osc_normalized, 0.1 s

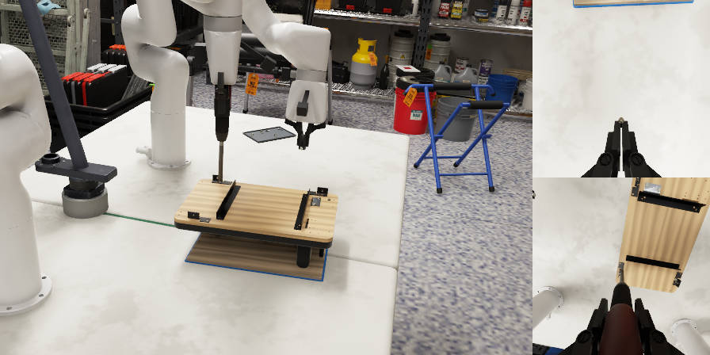R 309 54 281, 2 2 -100, 26 -97 -1, 34. L 438 327 123, 1 -25 -97, -100 -4 0, 2. Camera 670 -1010 610, -22 89 -40, 96 26 5

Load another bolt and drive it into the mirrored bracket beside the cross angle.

[-0.002, -0.004, -0.013, 0.000, 0.000, 0.000, 1.00, 0.000, 0.000, 0.000, 0.000, 0.000, 0.000, 1.00]
